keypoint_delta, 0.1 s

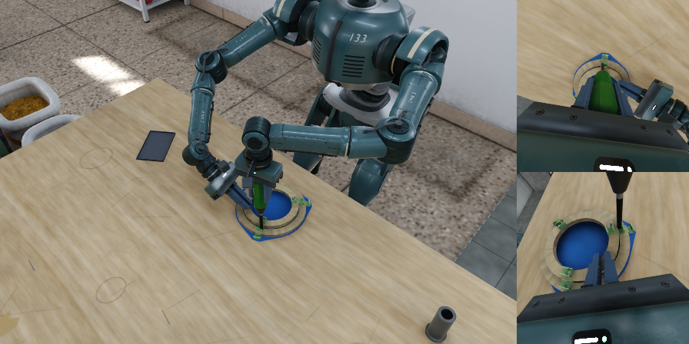R -66 959 808, 67 64 -39, -50 0 -87, 7. L -23 835 732, 0 100 0, -87 0 49, 34. Base. Camera 1759, -2 72 70, 100 3 0

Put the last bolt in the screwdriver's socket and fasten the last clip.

R500502500502502505497502497 L500505500529499484471500516
